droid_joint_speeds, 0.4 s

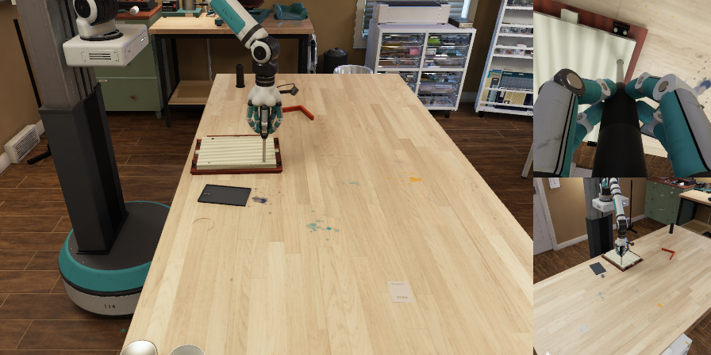R joints 25 57 74 -1 49 101, 645 -275 913, -2 -1 -100, -57 -82 2, 25, tips 0 -23 145, 19 -7 146, 11 15 146, -12 16 146, -21 -7 146. Torso joints 776. Base. Camera 685 -1567 1505, -2 86 -52, 100 3 0

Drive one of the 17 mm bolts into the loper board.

[0.00, 0.03, -0.01, 0.00, -0.01, 0.01, 0.94, 0.000, 0.000, 0.000, 0.000, 0.000, 0.000, 0.000, 0.000, 0.000, 0.000, 0.000, 0.000, 0.000, 0.000, 0.000, 0.000, 0.000, 0.000, 0.000]
